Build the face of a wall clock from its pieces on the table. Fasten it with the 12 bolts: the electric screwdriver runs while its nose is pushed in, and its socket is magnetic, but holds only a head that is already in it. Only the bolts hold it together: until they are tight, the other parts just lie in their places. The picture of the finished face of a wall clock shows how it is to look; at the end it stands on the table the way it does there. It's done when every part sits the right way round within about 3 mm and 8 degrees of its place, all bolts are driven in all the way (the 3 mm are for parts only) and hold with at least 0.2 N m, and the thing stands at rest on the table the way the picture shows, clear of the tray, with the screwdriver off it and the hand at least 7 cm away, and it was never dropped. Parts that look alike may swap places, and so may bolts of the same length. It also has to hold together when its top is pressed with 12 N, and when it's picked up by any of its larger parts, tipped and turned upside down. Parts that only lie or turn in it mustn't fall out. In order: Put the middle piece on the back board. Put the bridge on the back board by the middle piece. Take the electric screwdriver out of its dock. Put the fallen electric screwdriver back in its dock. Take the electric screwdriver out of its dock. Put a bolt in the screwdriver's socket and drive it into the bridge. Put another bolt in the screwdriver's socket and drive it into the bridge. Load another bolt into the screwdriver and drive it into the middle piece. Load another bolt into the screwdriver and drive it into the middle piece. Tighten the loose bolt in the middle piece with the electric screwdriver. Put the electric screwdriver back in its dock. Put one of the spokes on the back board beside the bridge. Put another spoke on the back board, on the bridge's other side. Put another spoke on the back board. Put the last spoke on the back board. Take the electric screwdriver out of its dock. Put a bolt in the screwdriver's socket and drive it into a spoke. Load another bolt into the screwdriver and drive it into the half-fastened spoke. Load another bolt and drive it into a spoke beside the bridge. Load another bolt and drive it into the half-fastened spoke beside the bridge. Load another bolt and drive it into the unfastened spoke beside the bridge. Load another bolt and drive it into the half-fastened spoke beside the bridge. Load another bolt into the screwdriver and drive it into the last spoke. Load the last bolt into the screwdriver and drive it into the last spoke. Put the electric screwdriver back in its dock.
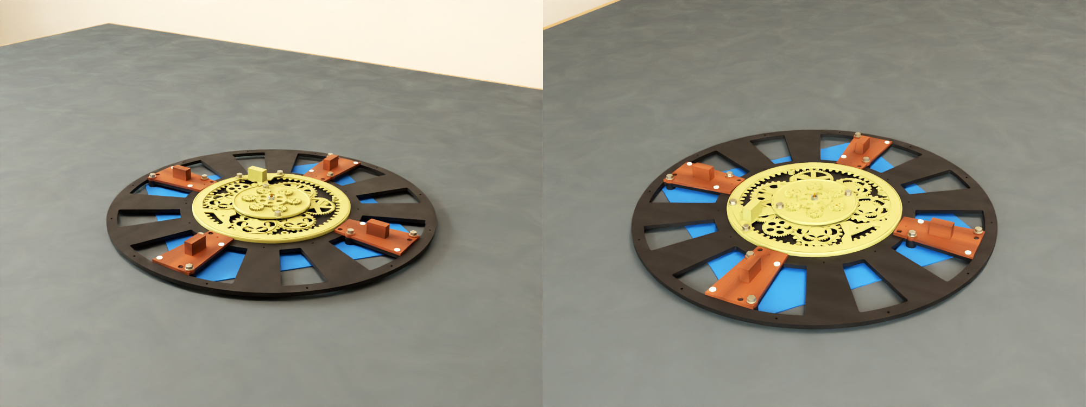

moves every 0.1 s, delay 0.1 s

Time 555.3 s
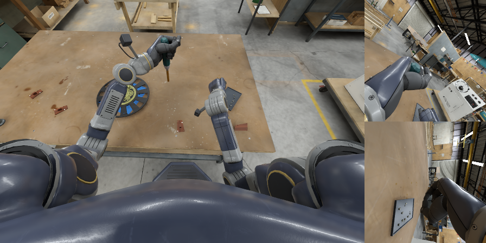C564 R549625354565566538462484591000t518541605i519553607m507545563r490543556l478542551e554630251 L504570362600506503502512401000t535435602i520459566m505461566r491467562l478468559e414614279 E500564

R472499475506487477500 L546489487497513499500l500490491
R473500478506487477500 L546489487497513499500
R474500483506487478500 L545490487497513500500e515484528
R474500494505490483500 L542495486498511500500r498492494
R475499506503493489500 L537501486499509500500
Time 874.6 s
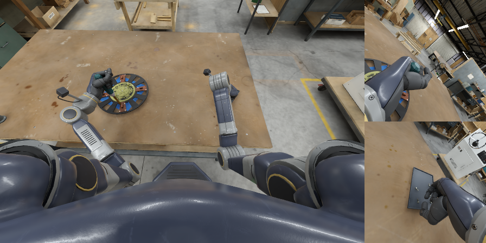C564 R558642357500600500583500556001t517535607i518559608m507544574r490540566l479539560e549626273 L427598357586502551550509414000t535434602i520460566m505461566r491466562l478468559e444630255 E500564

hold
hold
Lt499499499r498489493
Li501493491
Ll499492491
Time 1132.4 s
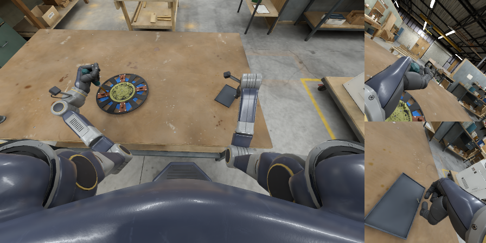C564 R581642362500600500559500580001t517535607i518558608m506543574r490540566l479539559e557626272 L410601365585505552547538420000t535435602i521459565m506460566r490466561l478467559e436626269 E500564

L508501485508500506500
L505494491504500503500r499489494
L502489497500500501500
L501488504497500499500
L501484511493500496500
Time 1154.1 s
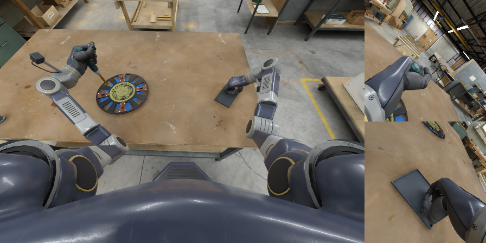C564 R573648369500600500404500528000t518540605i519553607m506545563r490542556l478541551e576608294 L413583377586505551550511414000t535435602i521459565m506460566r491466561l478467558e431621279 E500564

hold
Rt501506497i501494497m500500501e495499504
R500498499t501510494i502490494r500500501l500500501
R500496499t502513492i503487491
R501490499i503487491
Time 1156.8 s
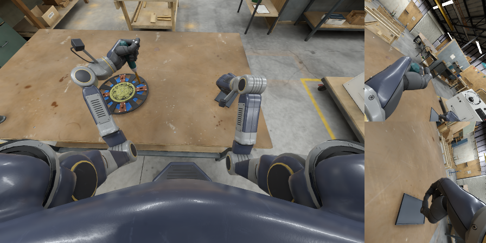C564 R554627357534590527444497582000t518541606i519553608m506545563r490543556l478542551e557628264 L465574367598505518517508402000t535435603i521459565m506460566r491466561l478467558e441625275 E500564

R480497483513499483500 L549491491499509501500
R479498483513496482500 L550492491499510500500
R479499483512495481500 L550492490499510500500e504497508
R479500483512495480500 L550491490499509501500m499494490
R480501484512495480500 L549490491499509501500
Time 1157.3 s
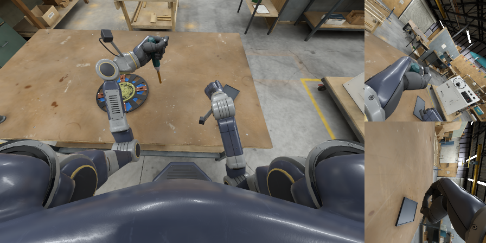C564 R544625349558568546442494581000t518541606i519553608m506545563r490543556l478542551e554630245 L493570361600505500499506400000t534435602i521459565m506460566r491466561l478467558e444624278 E500564

R480501486513495481500 L549491491499509500500
R481500490512495481500 L548491490499509500500
R480500494511495482500 L549491490499509501500
R480500502509496487500 L548494491499509501500i500494492
R480499512505498493500i503487490 L545499489500508500500
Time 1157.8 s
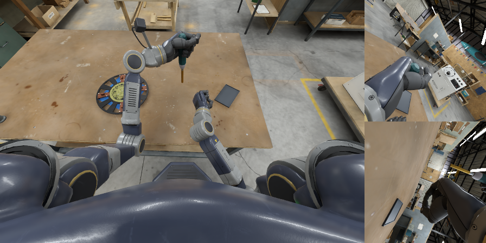C564 R533624344570532564433498575000t518541606i519552608m506545563r490543556l478542551e557629232 L520565356598505482482503402000t534435602i521459565m505460566r491466561l478467558e450620285 E500564

R483498518503499496500 L537506488500506500500
R485498518502500497500 L525514489
R489499514501500498500 L514515491
R492499509 L507512493
R496499505 L503506495i501495491m500494490
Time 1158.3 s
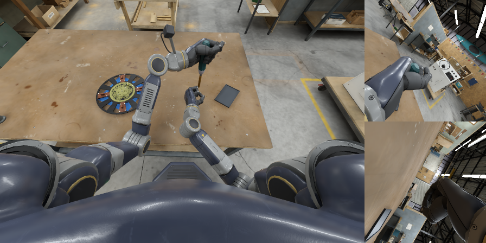C564 R524623352571522567432500573000t518541606i519552608m506545563r490543556l478542551e555630244 L537570350596504473473503404000t534434602i520459565m505460566r491466561l478467558e454620285 E500564

hold
hold
L500499499t500499498
hold
hold
hold
Lt500499500
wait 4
Lt499499500
hold
Lr498489495l501492492
Lm501494490
hold
Lt500498499r499489494
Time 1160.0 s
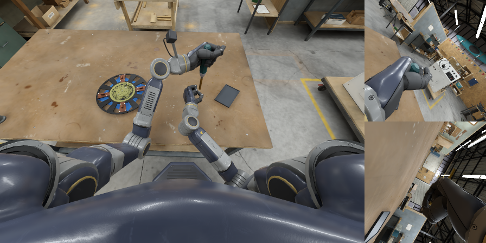C564 R523623354571522567432500573000t518541606i519552608m506545563r490543556l478542551e555630247 L538572349596504473473503404000t535435602i520459565m505460566r490466562l478467558e454621283 E500564

hold
Lm500494490
Ll500492492
hold
hold
Lm499494490
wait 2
Li501495491
R500499500500497500500
R501499501500494500500
R501498502500490500500
R501497503500486500500 Lr499490493
R502496503500488500500
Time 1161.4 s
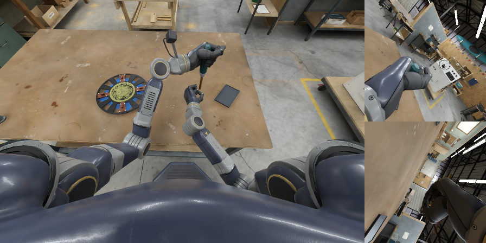C564 R523622355563522574424500565000t518541606i519552608m506545563r490543556l478542551e556630243 L538572349596504473473503404000t535435602i521459565m505460566r490466562l478467558e454621283 E500564

R501497502501492500500 Lm500494490
R500498500501495500500 Lt499498498
hold
Lr499489494
R500500499
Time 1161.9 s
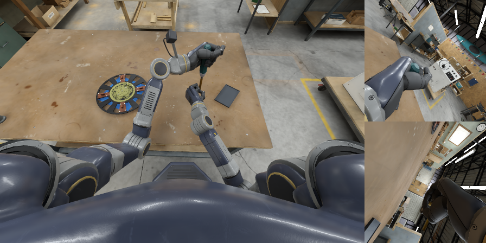C564 R523622356554521581417500556000t518541606i519552608m506545563r490543556l478542551e556630238 L538572349596504473473503404000t535434601i521459565m505460566r491466561l478467558e454621283 E500564

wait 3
Lt499499500i500495491
Rt503514491
hold
hold
R499498499
R499497498
hold
R500498497
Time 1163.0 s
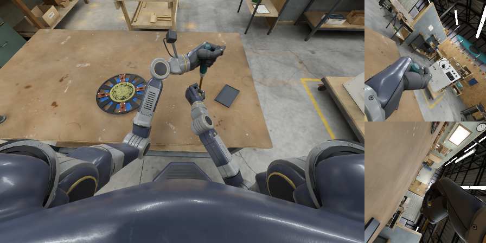C564 R523621356554521581417500556000t518541606i519552608m506545563r490543556l478542551e556630238 L538572349596504473473503404000t534435602i520459565m505460566r491466561l478467558e454621283 E500564

R500498497500499500500
R500498498500496500500 Lt500499499r499489494
R500498499500494500500 Ll500492493
R500498499500492500500
R500499499500490500500
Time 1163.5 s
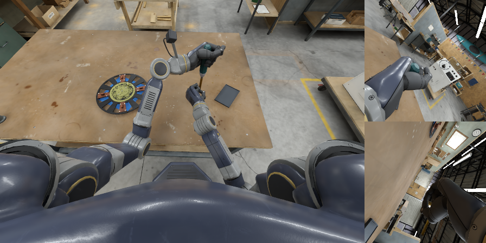C564 R523621356547522585413500548000t518541606i519552608m506545563r490543556l478542551e555629235 L538572349596504473473503404000t535435602i520459565m505460566r491466561l478467559e454621283 E500564

R500499499500496500500
R499500499500507500500
R499500500500515500500 Li501495491m501494490
R499499501500518500500 Ll500492492
R499498500501510500500
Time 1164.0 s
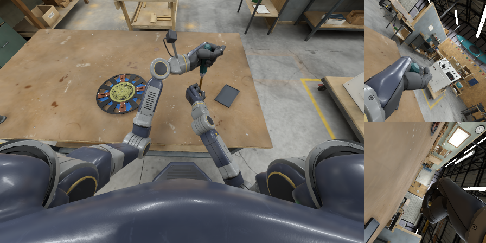C564 R523621356556522580418501557000t518541606i519552608m506545562r490543556l478542551e555630237 L538572350596504473473503404000t535435602i521459565m506460566r491466561l478467559e454621283 E500564

R500498498501497500500
R501498498500492500500 Lm500494490
hold
R500499499
Lm499494490
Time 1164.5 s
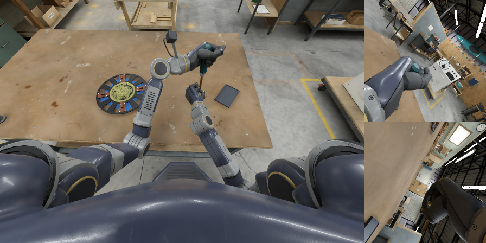C564 R523620356554522581417500556000t518541606i519552608m506545562r490543556l478542551e555630238 L538572350596504473473503404000t535435602i521459565m506460566r491466561l478467558e454621283 E500564

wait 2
Lt499498499
hold
Li501495490
hold
R500499499t501508496i501493496
Rt500501500i500499500
Rt500498500i500501500 Lm500494490
Rt500497500i500503500
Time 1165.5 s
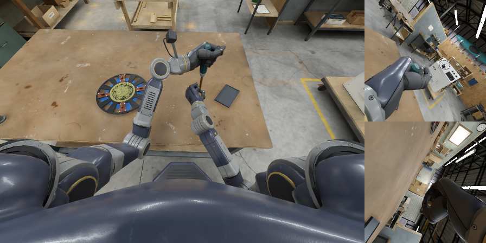C564 R523620356554522581417500556000t518540606i519553608m506545562r490543556l478542551e555630238 L538572349596504473473503404000t534435602i521459565m505460566r491466561l478467558e454621283 E500564

Rt500495500i499505500 Li500495491r498489494
Rt500492502i499509500m500500502r500499502l500499501
Rt500494501m500499507r500497503l500500503
Rt500497500m500498507r500498506l500499504
Rm500499507r500499504 Lt500498499
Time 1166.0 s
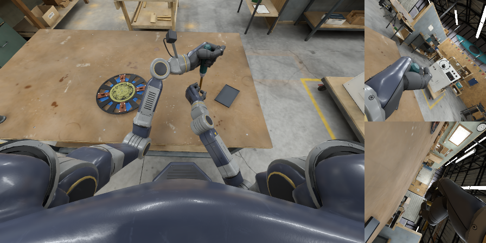C564 R523620356555522581417500556006t518532607i518562608m506544567r490541559l478541553e556630238 L538572349596504473473503404000t534435602i520459565m505460566r490466561l478467558e454621283 E500564

Rm500500505l501497504
Rr500500502l501498503
R499499498m500500502r500500502l501499503
R498500497m500500501r500500502l500500502
R496500494r500500502
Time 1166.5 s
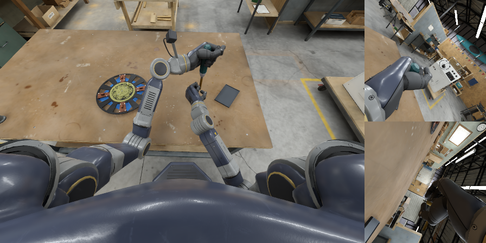C564 R523620356555522581417500556006t518532607i518563608m506543574r490540564l479539559e556630238 L538572349596504473473503404000t535435602i520459565m505460566r490466561l478467558e454621283 E500564

R499501487r500500502 L499498499
R504502476 L498496500i501495491r499489494
R512502474499503504500t500501499i500499499 L491493502501499501500
R521502480496508510500t500504498i501496498m500500499r500500499l500500499 L480492504501497501500
R528501489494512516500t500508497i501493497m500500497r500500497l501500497 L467496505500495501500t499498498l501492491
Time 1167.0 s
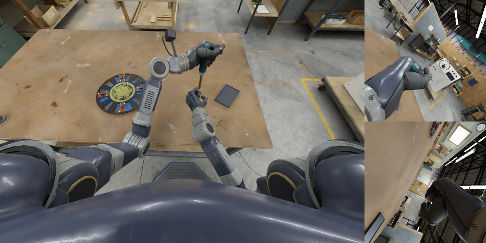C564 R525621347555524580418499557006t518532607i518562608m506543574r490540566l479539559e556628228 L537571350596504473473503404000t535435602i521459565m505460566r490466561l478467558e454620284 E500564

R531501495492515519500t500509496i501492496m500500497 L456502505500494501500
R533501497491516521500i501494498m500500497r500500497l501501497 L450505505500492500500
R534501498491516522500t499494503i499505503m500500502r500500502l500500502 L449506504500492500500l500492492
R535500499491516521500m500500502r500500502l500500502 L449506503501492501500r499489494
R535498500490516521500i499505503m500500502 L448505504501492501500
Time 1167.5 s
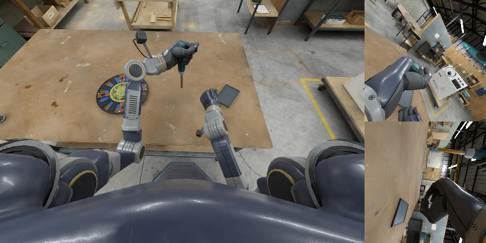C564 R542624343559555558440483578000t518540603i519555605m506543571r490540563l479539557e554628227 L514572354599504486486503401000t534434601i521459565m505460566r490466561l478467558e448624277 E500564

R534497500490516522500t500498501m500500502r500500502l500500502 L448505505500492501500
R533495500491516521500 L449506505500492501500
R532494500491516521500l500500501 L450505504500492500500
R532493500491516521500 L449505504500492500500t500499500
R532492500491516521500 L449506504500492501500
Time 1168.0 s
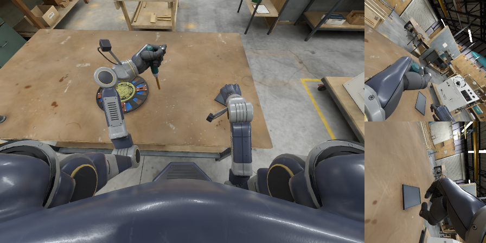C564 R560623343543585530474480595003t517534607i518561608m506543574r490540566l479539560e553630242 L485575358600504503503503400000t534434601i521459565m505460566r491466561l478467558e444626271 E500564

R532491501491516522500 L449506504500492501500
R533493500491515521500 L449505503501492501500
R534495497491514520500e518492534 L449505504501492501500
R529497495493512516500 L449505504500492501500m501494490
R521498495495509510500 L450505503500492501500
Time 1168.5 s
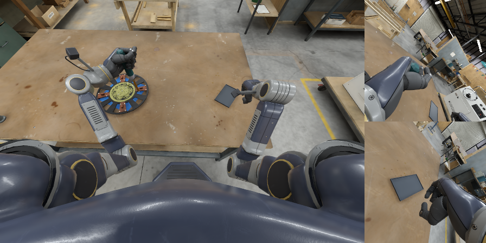C564 R576620342511599506508494599003t517533607i518561608m506543574r490540566l479539560e560628263 L457579361598505518518503402000t535435602i521459565m505460566r491466561l478467558e440626270 E500564

R511499497497505506500 L450505503500492500500
R505499498 L450506505500491500500m500494490l500492493
L450506505500491501500
R500499499 L450506504500492501500t499498498
L449505504500491501500
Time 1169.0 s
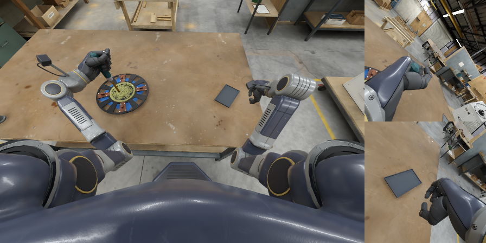C564 R582620340500600500517500599003t517533607i518561608m506543574r490540566l479539560e563627268 L426583365594505535535503406000t535435602i521459565m506460566r491466561l478467558e433623275 E500564

L450505504499491501500
L451506504499491501500
L452508504500492501500i500494492m499494490e481492505
L460512504500494501500
L473516502t499499500
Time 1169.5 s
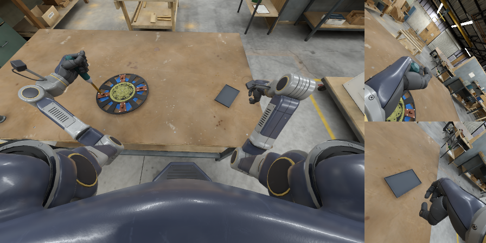C564 R582620340500600500517500599003t517533607i518561608m506543574r490540566l479539560e563627268 L401587368588505548548503412000t534434601i520459565m506460566r491466561l478467558e425620278 E500564

L486515501
L494511501500499500500
L497505500
L499502499499499501500t500499499r499490493
Li501495491m500494490
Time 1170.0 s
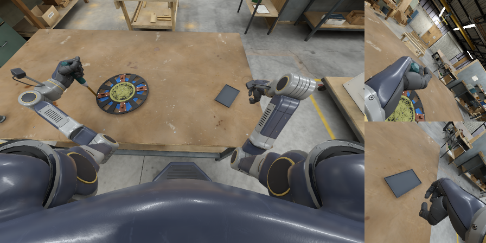C564 R582620340500600500517500599003t517533607i518561608m506543574r490540566l479539560e563627268 L392594369586504551551503414000t534435602i520459565m505460566r491466561l478467558e422618279 E500564

hold
hold
L501498499
hold
Lr499489494
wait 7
Ll501492492
hold
hold
Lr499489494
hold
hold
hold
hold
Ll500492493
hold
hold
hold
Lm501494490
L502498499
L502498500
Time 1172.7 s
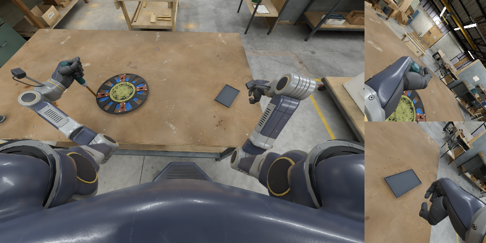C564 R582620340500600500517500599003t517533607i518561608m506543574r490540566l479539560e563627268 L392594369586505551551503414000t535435602i521459565m506460566r491466561l478467558e422618279 E500564

L502499500m500494490
Lt500498500
L501500499
L501501499
L501502499
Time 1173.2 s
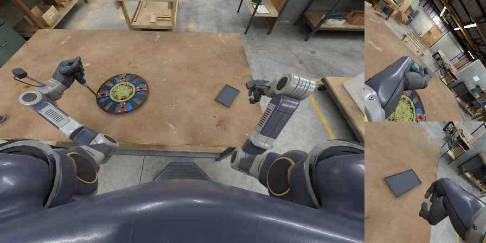C564 R582620340500600500517500599003t517533607i518561608m506543574r490540566l479539560e563627268 L392595370586505551551503414000t535435603i521459565m506460566r491466561l478467558e422618279 E500564

L501502499
L501502499t499498498m499494490
L501502499
L501502499
hold
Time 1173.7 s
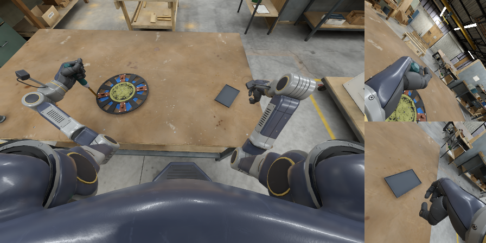C564 R582620340500600500517500599003t517533607i518561608m506543574r490540566l479539560e563627268 L392597370586505551551503414000t535434602i521459565m505460566r491466561l478467558e423619279 E500564

hold
Ll499493492
Lr498489494
Lt499499498
Lm500494490
hold
Ll500492493
hold
Lt499499500
Ll501492492
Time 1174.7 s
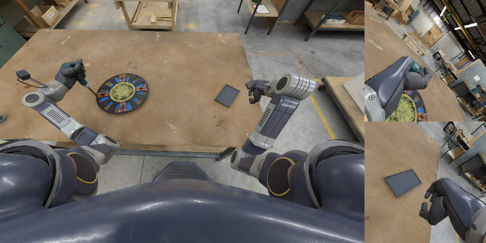C564 R582620340500600500517500599003t517533607i518561608m506543574r490540566l479539560e563627268 L392597370586506551551503414000t534434601i521459565m505460566r490466561l477467558e423619279 E500564

Lt500499500
hold
hold
Lr499489494
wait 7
Ll500492493
Lr499489494
Lt500499500
hold
L500500499
L500503499t499498499
L500506499
L500507499
L500508499
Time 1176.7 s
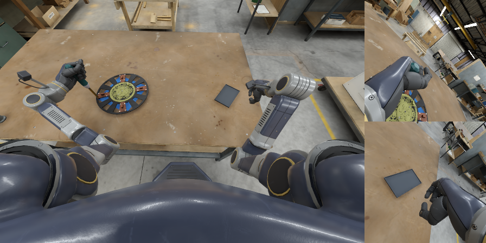C564 R582620341500600500517500599003t517533607i518561608m506543574r490540566l479539560e562627268 L392598370586506551551503414000t535435602i521459565m505460566r491466561l478467558e422619279 E500564

L500508499m500494490
L499508499
L499508500
hold
Ll500493492
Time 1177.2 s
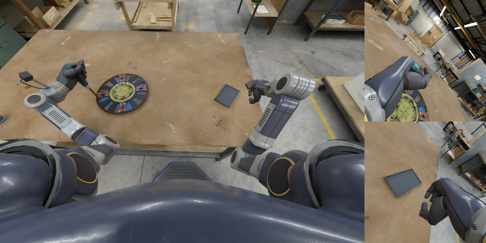C564 R582620341500600500517500599003t517533607i518561608m506543574r490540566l479539560e562627269 L392598370586507551551503414000t535435602i521459565m506460566r491466561l478467558e422619279 E500564

hold
hold
hold
hold
Lt499498498
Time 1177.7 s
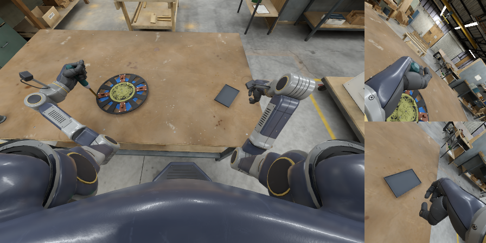C564 R582620341500600500517500599003t517533607i518561608m506543574r490540566l479539560e562627268 L392599370586507551551503414000t535435602i521459565m506460566r491466561l478467558e422619279 E500564

Li500495491
hold
hold
hold
hold
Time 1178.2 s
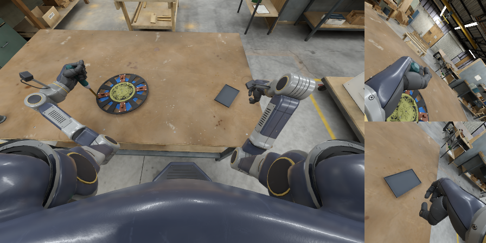C564 R582620341500600500517500599003t517533607i518561608m506543574r490540566l479539560e562627268 L392599370586507551551503414000t534434601i520459565m506460566r491466561l478467558e422619279 E500564

hold
hold
Lt500499500l501492493
hold
hold
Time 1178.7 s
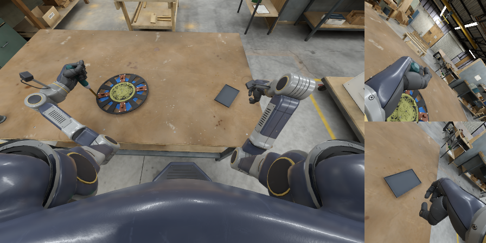C564 R582620341500600500517500599003t517533607i518561608m506543574r490540566l479539560e562627268 L392599370586507551551503414000t534434602i520459565m506460566r491466561l478467558e422619279 E500564

hold
Lm499494490
hold
hold
Ll500493493
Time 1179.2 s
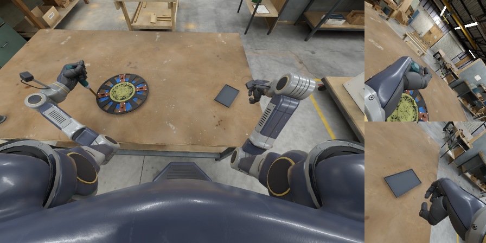C564 R582620341500600500517500599003t517533607i518561608m506543574r490540566l479539560e562627268 L392599370586507551551503414000t535435602i520459565m505460566r491466561l478467558e423619279 E500564

Ll499491492
hold
hold
Lt499499498m500494490
hold
